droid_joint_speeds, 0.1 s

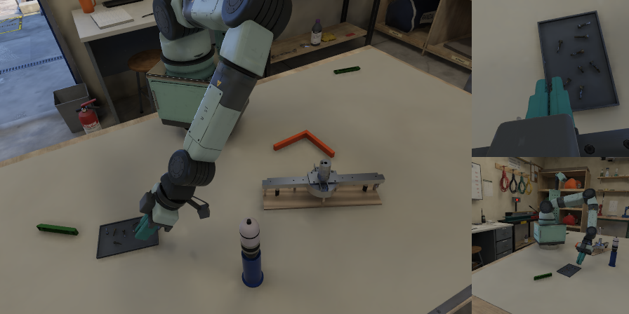R joints -56 71 -40 106 -11 15 108, 482 38 53, 34 -55 -76, -85 -53 1, 6. Camera 798 422 670, -68 -28 -68, -32 94 -7

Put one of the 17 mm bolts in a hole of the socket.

[0.12, -0.63, 0.46, 0.29, -0.25, -0.26, -0.58, 1.00]
